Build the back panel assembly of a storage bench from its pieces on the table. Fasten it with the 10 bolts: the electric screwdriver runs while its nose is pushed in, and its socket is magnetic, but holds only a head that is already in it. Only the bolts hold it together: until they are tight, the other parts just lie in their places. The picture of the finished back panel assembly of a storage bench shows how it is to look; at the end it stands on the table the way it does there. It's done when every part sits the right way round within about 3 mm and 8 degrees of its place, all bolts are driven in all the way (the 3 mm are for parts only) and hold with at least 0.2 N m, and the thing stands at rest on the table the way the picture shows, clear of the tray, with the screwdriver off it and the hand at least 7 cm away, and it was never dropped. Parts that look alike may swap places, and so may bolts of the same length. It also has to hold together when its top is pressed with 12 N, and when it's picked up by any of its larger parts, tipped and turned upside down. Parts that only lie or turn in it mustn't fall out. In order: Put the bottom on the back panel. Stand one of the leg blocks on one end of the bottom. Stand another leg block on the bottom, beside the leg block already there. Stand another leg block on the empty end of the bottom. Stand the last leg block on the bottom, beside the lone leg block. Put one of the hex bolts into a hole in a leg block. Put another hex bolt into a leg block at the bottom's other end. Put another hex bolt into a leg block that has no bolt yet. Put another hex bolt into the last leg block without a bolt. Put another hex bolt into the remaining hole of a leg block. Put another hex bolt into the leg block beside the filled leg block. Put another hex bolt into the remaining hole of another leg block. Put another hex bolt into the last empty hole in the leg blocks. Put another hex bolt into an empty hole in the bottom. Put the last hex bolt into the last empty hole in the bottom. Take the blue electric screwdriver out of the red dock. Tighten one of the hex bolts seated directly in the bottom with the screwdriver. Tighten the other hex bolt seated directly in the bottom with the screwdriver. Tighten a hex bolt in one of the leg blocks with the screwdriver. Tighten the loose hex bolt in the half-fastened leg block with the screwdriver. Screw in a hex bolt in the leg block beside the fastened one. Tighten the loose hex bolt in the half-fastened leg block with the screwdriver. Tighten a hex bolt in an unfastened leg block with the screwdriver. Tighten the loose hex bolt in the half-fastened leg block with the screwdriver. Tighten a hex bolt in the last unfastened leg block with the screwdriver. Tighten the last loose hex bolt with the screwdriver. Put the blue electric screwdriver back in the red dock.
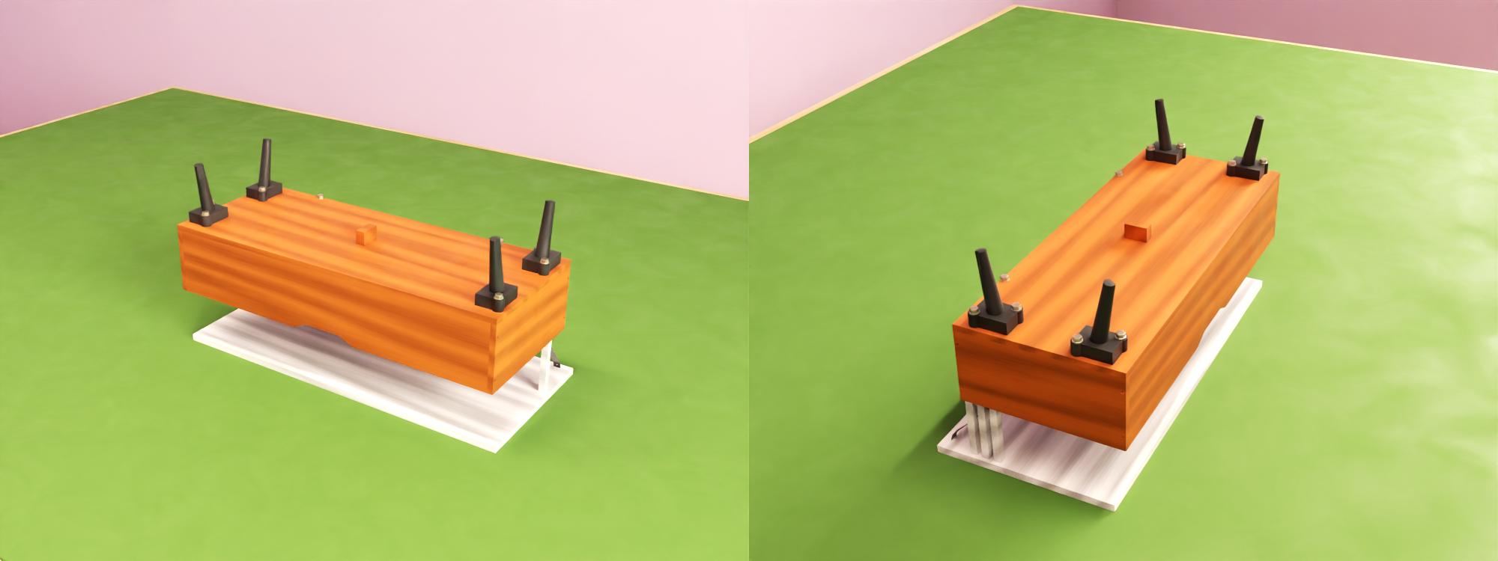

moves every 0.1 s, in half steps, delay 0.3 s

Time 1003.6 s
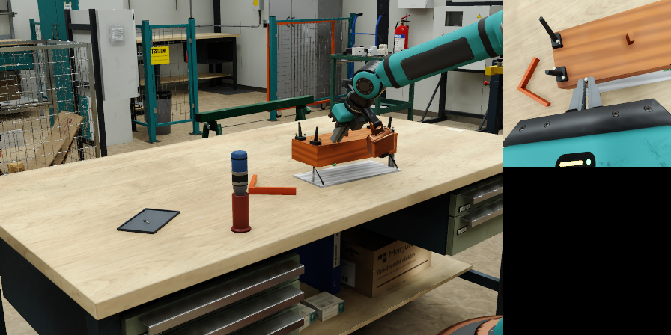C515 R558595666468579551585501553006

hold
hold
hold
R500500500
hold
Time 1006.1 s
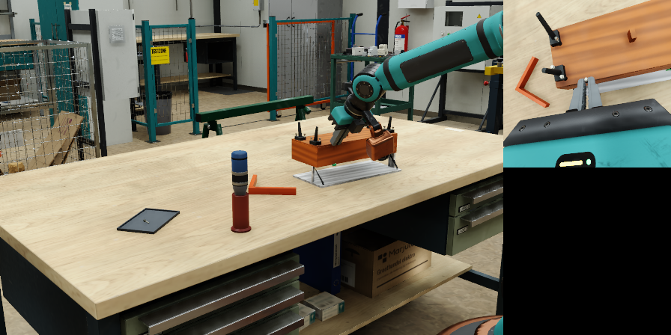C515 R558597666468579552585500553006

hold
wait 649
R503492497
R504484493
R501472487
R493464481
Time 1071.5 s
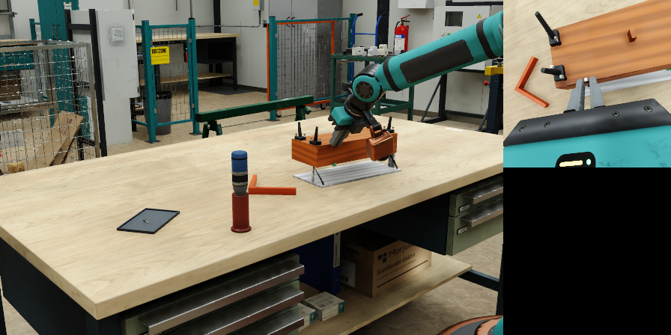C515 R558597666468579552585500553011

R474464471498500499500
R446470456491500496500
R420480444481500490500
R405490433469500483500
R397496429460500479500
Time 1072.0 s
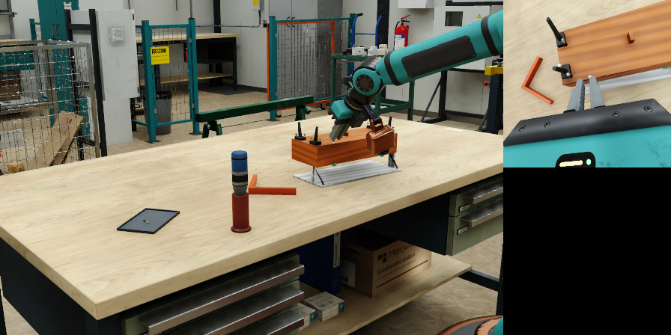C515 R556591662468580551585500553011

R395500428455500476500
R393504428455500476500
R392508431454500474500
R390512431454500474505
R390514431455500476500
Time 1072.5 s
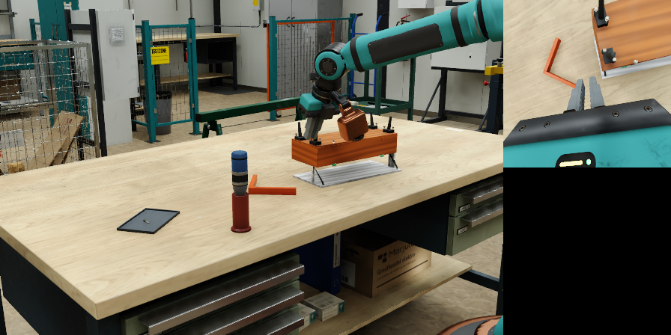C515 R534589648481594528586502552011

R394514432455500476497
R396514431455500476500
R396514433455500476500
R394516432455500476500
R394518432455502476500
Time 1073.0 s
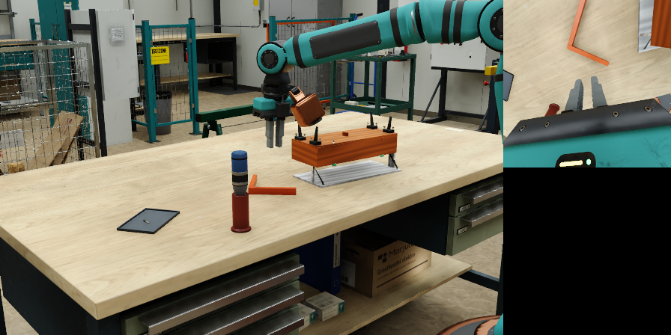C515 R509592632500600494586503551013

R394520432455502476500
R395520434454502474500
R396522433454500474500
R396524433459500477500
R395526434465502482500
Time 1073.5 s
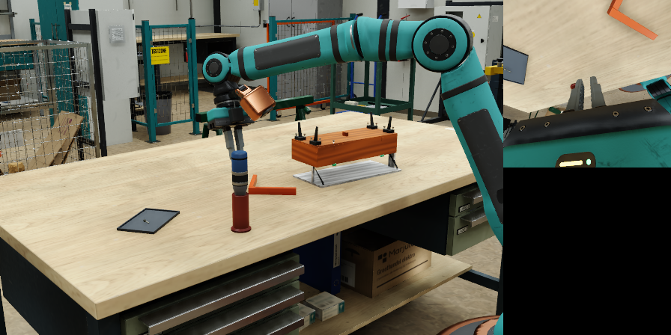C515 R485596617519590461587503549013

R395526434472502488500
R395530434482500492500
R397534437
R400536439
R407538443
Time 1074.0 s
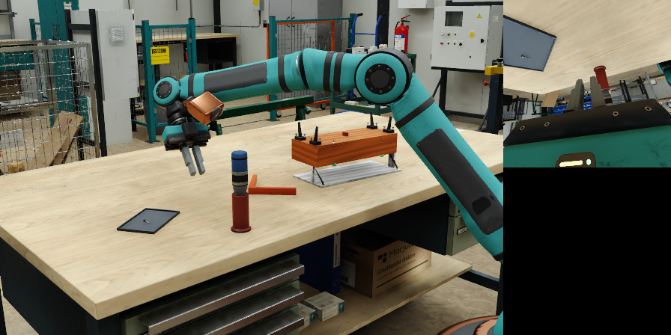C515 R460602602531573439588503548013

R419540450499502502500
R439538462
R461536475498502500500
R478528487
R490520494500500500500
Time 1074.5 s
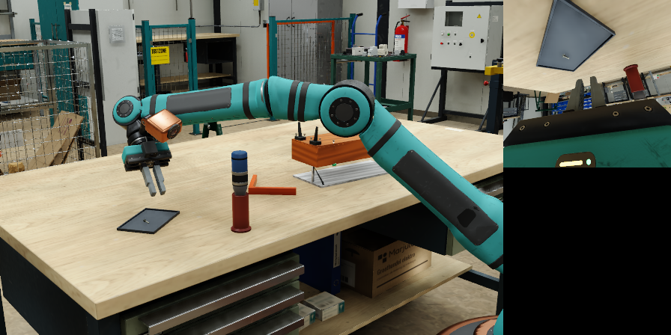C515 R439611590532571438587503549013

R498508499
R502502500
hold
hold
hold
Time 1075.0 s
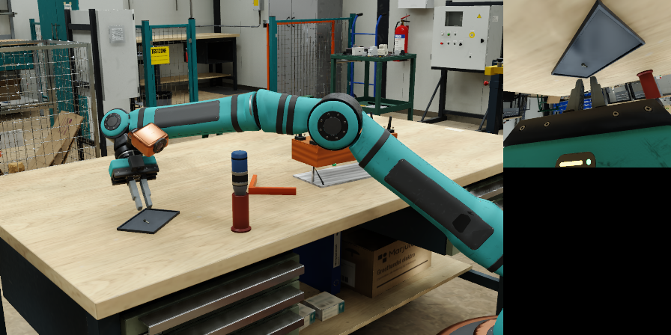C515 R434616587532571437587503548013

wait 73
R504498499
R502504500
R502512500500498498500
R500522500
R501526498
R501520498502500500500
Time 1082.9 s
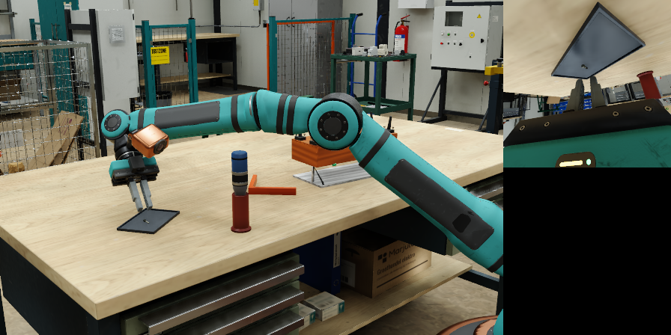C515 R435617587532571437588503548013

R504510499
R502504500
R502502500
R502502500
hold
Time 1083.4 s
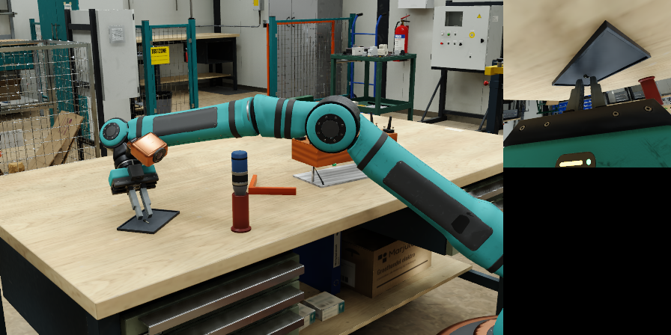C515 R434622587534571438587501549013

R504500499
hold
R502498500
R502498500500500500487
hold
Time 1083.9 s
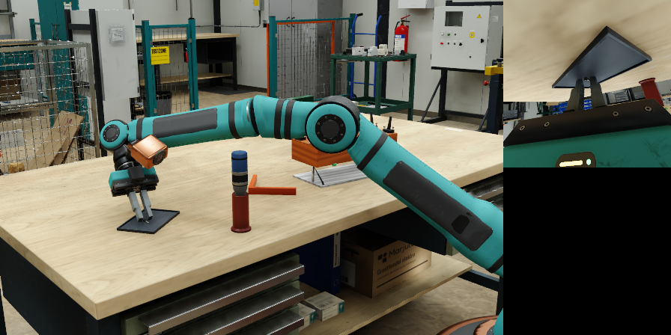C515 R434623587534571438587501549013

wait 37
R502494500
R502486500
R507474502500500502500
R523460509
R542452520
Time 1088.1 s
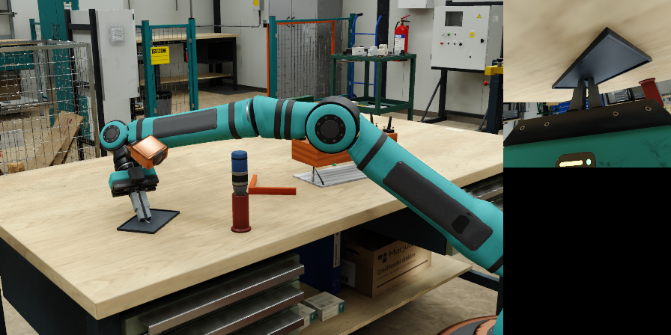C515 R434623587534571438587501549006

R569450534
R590452545
R604456552
R609460555
R610466559502500501500
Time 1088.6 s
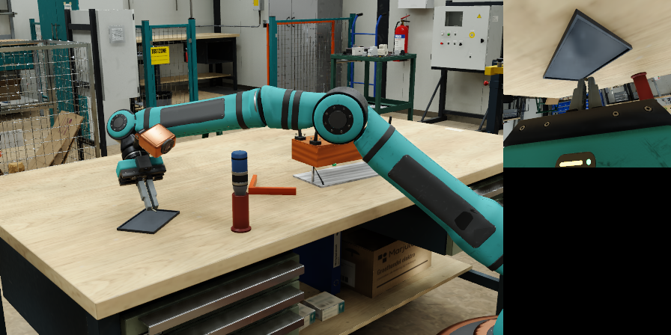C515 R442615591533571438587502549006

R612468558504502501500
R614468560509502502500
R614470560515502502500
R612470560524504506500
R610472559531506509500
